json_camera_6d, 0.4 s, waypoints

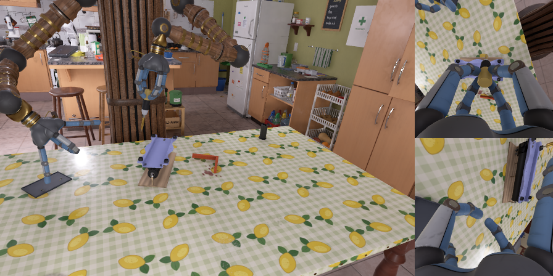R -517 58 1014, 57 64 52, 67 1 -74, 13, tips 0 -16 163, 146 0 157, 0 16 162, -142 0 162. L -258 -188 1124, -25 93 26, -65 -36 67, 24, tips 0 27 177, 22 -1 178, 0 -17 177, -19 -1 178. Base. Camera 1394, 6 -91 -42
{"right": {"position": [-0.517, 0.058, 1.014], "rotation": [0.477, -0.771, 0.422, 0.672, 0.011, -0.740], "gripper": 0.013, "thumb": [0.000, -0.016, 0.163], "index": [0.146, 0.000, 0.157], "middle": [0.000, 0.016, 0.162], "ring": [-0.142, 0.000, 0.162]}, "left": {"position": [-0.258, -0.188, 1.124], "rotation": [-0.721, 0.001, -0.693, -0.646, -0.362, 0.672], "gripper": 0.024, "thumb": [0.000, 0.027, 0.177], "index": [0.022, -0.001, 0.178], "middle": [0.000, -0.017, 0.177], "ring": [-0.019, -0.001, 0.178]}, "base": [0.000, 0.000, 0.000]}

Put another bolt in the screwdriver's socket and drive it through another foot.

{"right": {"position": [-0.539, 0.078, 1.019], "rotation": [0.382, -0.658, 0.649, 0.830, -0.065, -0.554], "gripper": 0.013, "thumb": [0.000, -0.016, 0.163], "index": [0.146, 0.000, 0.158], "middle": [0.000, 0.017, 0.162], "ring": [-0.146, 0.000, 0.157]}, "left": {"position": [-0.246, -0.190, 1.166], "rotation": [-0.758, 0.192, -0.623, -0.648, -0.329, 0.687], "gripper": 0.009, "thumb": [-0.003, -0.008, 0.153], "index": [-0.015, 0.011, 0.151], "middle": [0.000, 0.006, 0.162], "ring": [0.017, 0.009, 0.151]}, "base": [0.000, 0.000, 0.000]}
